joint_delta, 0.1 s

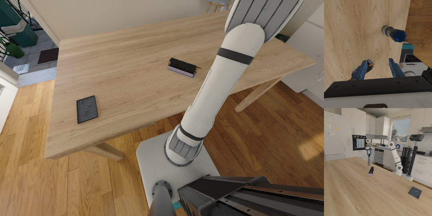R joints 52 21 70 2 95 33, 394 -408 990, -4 10 -99, -100 -9 3, 58. Torso joints 256. Base. Camera -13 127 1271, 48 -18 -86, -35 -94 0

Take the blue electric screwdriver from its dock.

R542496473489497538500 B500500500
